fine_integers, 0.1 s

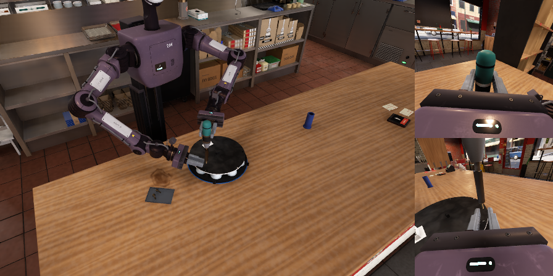R 594 -187 101, 80 55 -23, 57 -82 0, 17. L 616 -174 272, 56 -82 -9, -83 -56 1, 36. Base. Camera 1197 -748 928, -55 54 -64, 70 71 0
59380,-18687,10055,-21065,-6583,-16731,1691,61568,-17390,27152,17190,-8921,15652,3635,0,0,0

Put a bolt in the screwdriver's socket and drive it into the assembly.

57613,-19798,9507,-21040,-6550,-16729,4685,61514,-17413,26857,17154,-8908,15699,102,0,-1,0
